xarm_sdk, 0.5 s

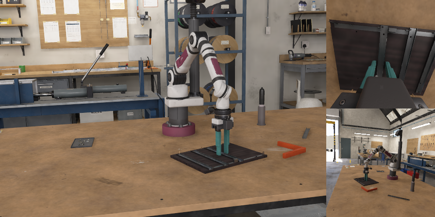R 431 81 23, -1 0 -100, 35 -93 0, 27. Camera 1698 -378 447, -97 17 -18, 18 98 -3
arm.set_servo_cartesian([430.9, 81.4, 23.4, -179.8, 0.5, 20.8])
arm.set_gripper_position(290)

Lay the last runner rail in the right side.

arm.set_servo_cartesian([428.1, 90.6, 51.2, -179.4, 0.3, 21.6])
